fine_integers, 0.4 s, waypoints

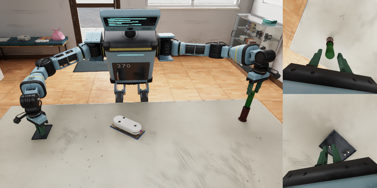R 572 -501 30, 0 0 -100, -56 -83 0, 15. L 495 680 205, 0 0 -100, 34 -94 0, 50. Camera 1402 -4 785, -84 5 -54, 6 100 0
57179,-50087,2978,30042,-9189,-57,1492,49461,67977,20539,-30914,-5423,-81,5031

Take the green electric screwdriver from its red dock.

57167,-49990,2194,30048,-9183,-42,1492,49467,68016,15016,-30923,-5423,-93,5031
